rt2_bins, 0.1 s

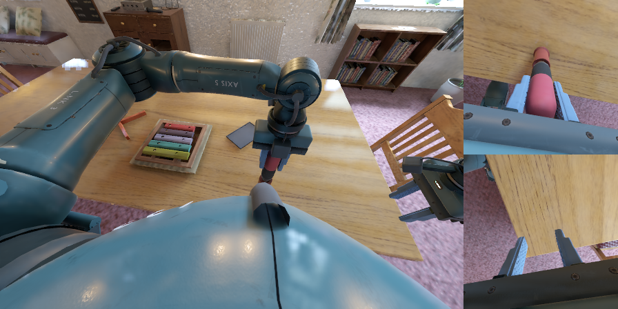R 299 -369 133, 0 0 -100, 100 0 0, 46. L 339 -48 172, -6 0 -100, 0 -100 0, 35. Base. Camera 103 13 506, 59 11 -80, 18 -98 0

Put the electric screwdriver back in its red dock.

0 128 128 128 128 128 128 149 128 128 127 128 128 128 255 128 128 128
